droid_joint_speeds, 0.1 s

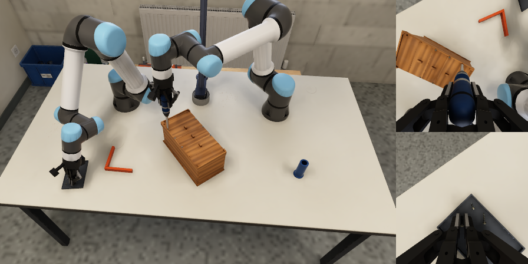R joints -25 21 128 169 94 10, 589 -540 31, 29 -20 -94, -58 -81 -1, 7. L joints 49 15 75 91 91 27, 354 -126 331, 2 -1 -100, -38 -92 0, 34. Camera 1195 72 1197, -62 -5 -78, -8 100 0

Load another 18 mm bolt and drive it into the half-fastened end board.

[0.00, 0.00, 0.00, 0.00, 0.00, 0.00, 0.90, 0.00, -0.02, 0.04, 0.02, 0.00, 0.00, 0.72]
